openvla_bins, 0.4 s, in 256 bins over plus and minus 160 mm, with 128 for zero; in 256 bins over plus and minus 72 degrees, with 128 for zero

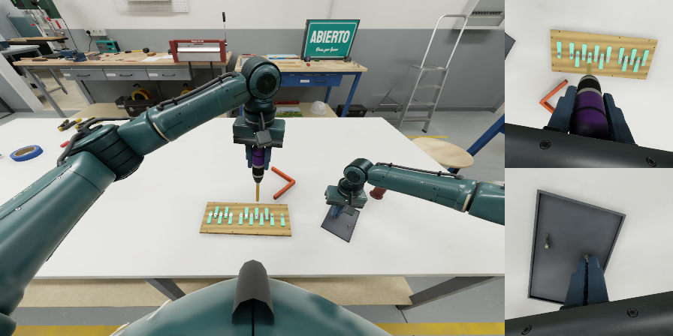R 299 165 628, 0 75 67, -99 -10 12, 2. L 16 -12 459, 1 73 68, -98 -11 13, 32. Base. Head 0 42. Camera 565, 0 -74 -67

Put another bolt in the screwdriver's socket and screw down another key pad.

105 116 116 130 129 154 0 128 128 128 128 128 128 0 128 128 128 128 128
